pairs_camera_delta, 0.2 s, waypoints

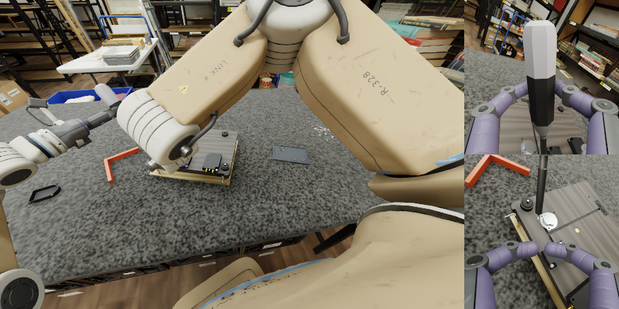R -202 2 476, -43 5 90, 64 -69 34, 5, tips 0 -11 130, 0 11 131. L -321 -123 438, 45 -61 65, 78 -8 -62, 25, tips 0 21 145, 0 -21 146. Base. Head -29 46. Camera 1246, 0 -70 -72

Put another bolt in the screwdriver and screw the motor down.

R: position x=+37 y=-14 z=+17 rotation rx=-4.1 ry=+5.3 rz=+6.0 grip=+1 thumb thumb_x=+0 thumb_y=+0 thumb_z=+0 index index_x=+0 index_y=+0 index_z=+0 | L: position x=+21 y=-4 z=-2 rotation rx=+4.0 ry=-6.8 rz=+6.6 grip=-15 thumb thumb_x=+0 thumb_y=-29 thumb_z=-13 index index_x=+0 index_y=+44 index_z=-27 | base forward=+0 left=+0 turn_left=+0.0
